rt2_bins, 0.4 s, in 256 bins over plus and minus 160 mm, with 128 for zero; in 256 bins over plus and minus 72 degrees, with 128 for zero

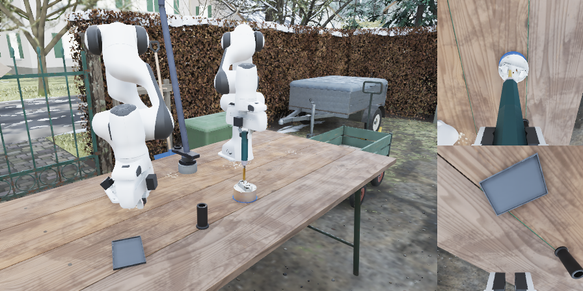R 477 -544 954, 3 9 -100, -66 75 5, 9. L 405 -10 1040, 0 -1 -100, 100 -4 0, 28. Camera 1232 -954 1387, -69 66 -30, 69 72 0

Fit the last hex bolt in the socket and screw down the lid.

0 120 111 114 122 130 125 224 128 128 128 128 128 128 254
